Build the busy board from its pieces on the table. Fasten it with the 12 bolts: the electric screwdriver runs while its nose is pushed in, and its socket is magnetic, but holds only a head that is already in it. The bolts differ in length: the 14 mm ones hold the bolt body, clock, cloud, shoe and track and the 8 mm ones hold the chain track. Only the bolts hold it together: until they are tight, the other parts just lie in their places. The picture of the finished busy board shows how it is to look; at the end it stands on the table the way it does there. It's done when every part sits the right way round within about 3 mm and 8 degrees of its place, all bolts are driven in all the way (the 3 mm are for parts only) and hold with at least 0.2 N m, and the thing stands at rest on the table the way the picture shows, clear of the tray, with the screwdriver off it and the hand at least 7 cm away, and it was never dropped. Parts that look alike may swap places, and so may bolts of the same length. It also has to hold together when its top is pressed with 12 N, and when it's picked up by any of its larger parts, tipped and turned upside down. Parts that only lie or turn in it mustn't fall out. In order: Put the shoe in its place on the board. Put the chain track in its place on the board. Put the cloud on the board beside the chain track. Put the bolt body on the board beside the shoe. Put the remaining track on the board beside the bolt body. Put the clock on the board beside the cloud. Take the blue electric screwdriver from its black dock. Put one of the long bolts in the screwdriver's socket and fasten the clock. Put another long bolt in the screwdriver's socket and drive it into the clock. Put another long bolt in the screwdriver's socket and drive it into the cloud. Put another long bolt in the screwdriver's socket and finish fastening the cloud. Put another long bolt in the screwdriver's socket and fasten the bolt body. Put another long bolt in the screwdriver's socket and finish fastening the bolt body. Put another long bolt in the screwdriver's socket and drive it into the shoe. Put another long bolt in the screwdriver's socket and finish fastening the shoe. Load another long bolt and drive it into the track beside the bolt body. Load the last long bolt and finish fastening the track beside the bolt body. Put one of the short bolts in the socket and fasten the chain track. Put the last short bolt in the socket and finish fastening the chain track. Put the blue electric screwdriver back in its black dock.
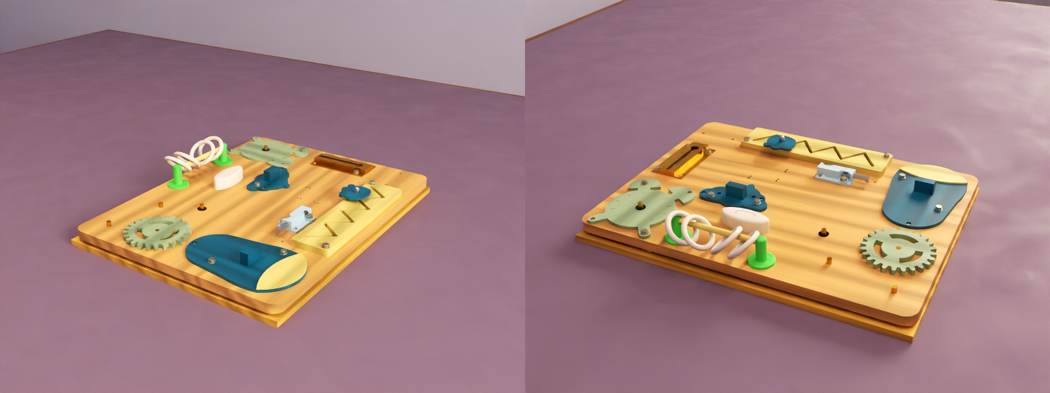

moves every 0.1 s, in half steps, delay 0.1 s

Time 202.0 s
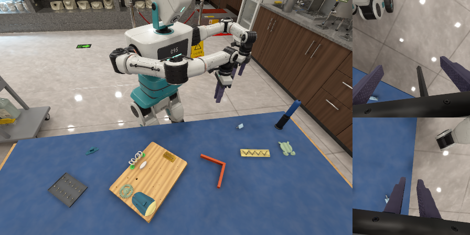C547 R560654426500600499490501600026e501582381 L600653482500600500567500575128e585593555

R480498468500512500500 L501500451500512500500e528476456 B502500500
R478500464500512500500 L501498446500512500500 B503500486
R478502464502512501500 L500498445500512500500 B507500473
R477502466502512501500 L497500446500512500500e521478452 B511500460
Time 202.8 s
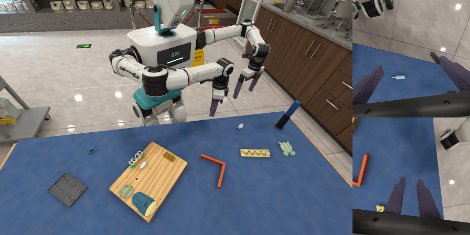C547 R543654393501600499525501597026e473580361 L599653432500600500588500547128e611586501

R486500489502506501500 L493500474500506500500 B520499426
R488500492 L494500484 B520499427
B519499430
R502500504 L501500506 B517499435
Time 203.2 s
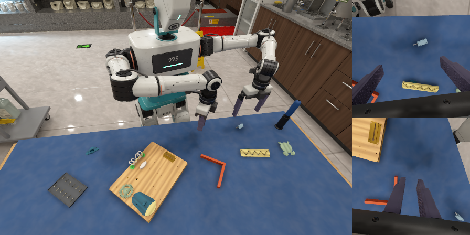C547 R526654371500600500549500587026e450580356 L590653393500600500597500523128e618584458

R508500505499498502500 L506500513500498500500 B515499442
R515500507499496502500 L511500519500494500500 B513499452
R523500508500492500500 L519500526498492499500 B510499464
R530500512498490499500 L524500532497492501500e511506543 B506500476
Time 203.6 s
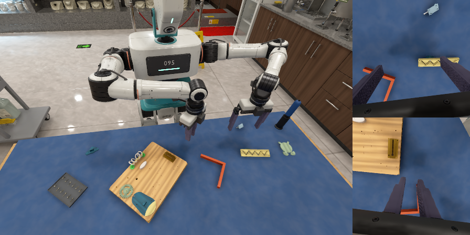C547 R514654359500600500561500579026e440581356 L581653373500600501600500509128e619586436

R535500516498490499500 L531498537499490502500 B503500489
R536500514500490500500 L532500539500490500500
R530500510500492500500 L526502533500490500500
R519498507500494500500 L516500520500494500500
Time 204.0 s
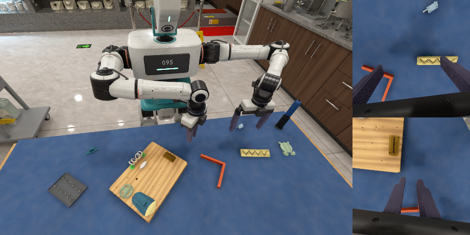C547 R519654360500600500557500582026e445581358 L585653377500600500599500514128e621588443

R509500504 L506500509
L501500503
hold
hold
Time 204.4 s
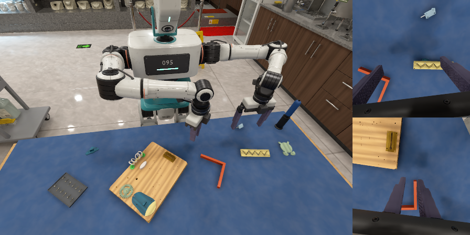C547 R521654360500600500556500583026e447581358 L586653379500600500599500515128e621589445

hold
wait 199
R497500501500500500496
R482502498500508500500
R463506495500516500500
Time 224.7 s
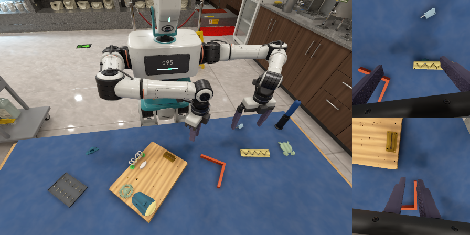C547 R519654360500600500558500581026e445581357 L587653379500600500599500515128e621589445

R436510492500526500506
R412512489500536500500
R401512488500540500500
R401512488502542501500
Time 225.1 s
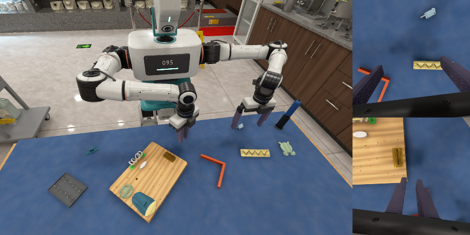C547 R502656358501600499576500565022e427580355 L586653378500600500599500515128e621589445

R401514488502542501500
R401514488502542501500e407498511
R401514488502542501500
R401514488501542503500
